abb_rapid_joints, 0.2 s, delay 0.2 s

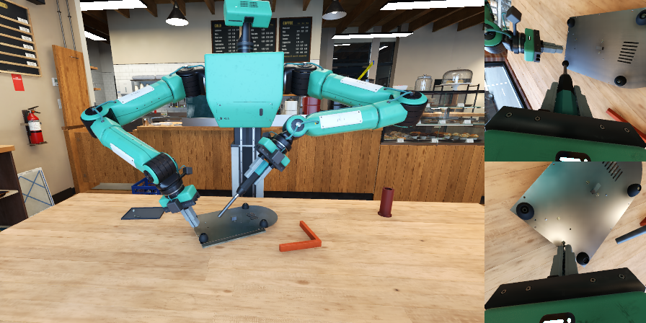R joints 59 44 -91 100 -94 60 60, 484 -135 60, -17 38 -91, 18 92 35, 2. L joints 65 50 -94 130 44 -41 -64, 447 50 203, 29 -64 -72, -30 65 -70, 28. Torso joints 726. Base. Camera 1146 82 431, -97 -9 -24, -9 100 -1
T_ROB_R: MoveAbsJ [59.0,43.6,-90.8,100.1,-93.8,59.6,59.6], vmax, fine, tool0;
T_ROB_R: g_MoveTo 1.6;
T_ROB_L: MoveAbsJ [65.1,49.8,-94.5,129.9,44.2,-41.0,-63.5], vmax, fine, tool0;
T_ROB_L: g_MoveTo 27.5;
Set_torso [726.1];
Set_base [0.0,0.0,0.0];

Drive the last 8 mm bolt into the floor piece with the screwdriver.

T_ROB_R: MoveAbsJ [58.4,38.0,-87.6,92.8,-88.8,60.6,91.4], vmax, fine, tool0;
T_ROB_R: g_MoveTo 0.4;
T_ROB_L: MoveAbsJ [65.0,50.0,-94.5,130.0,44.1,-40.8,-63.6], vmax, fine, tool0;
T_ROB_L: g_MoveTo 0.0;
